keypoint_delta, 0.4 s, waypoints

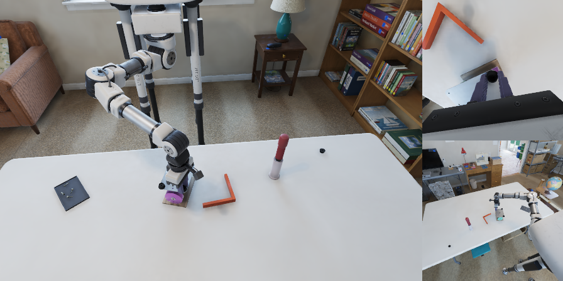R -111 740 535, 1 100 0, -42 1 -91, 24. Base. Camera 851, -1 69 73, 100 1 0

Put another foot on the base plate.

R500504500490499479510499522 B500500500
